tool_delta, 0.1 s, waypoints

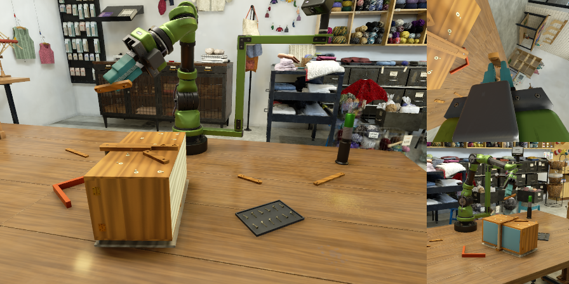R -221 60 587, -68 60 -42, -25 -73 -64, 15. Camera 400, 0 33 95, 100 -1 0

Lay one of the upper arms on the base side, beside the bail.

R512469491501504471486
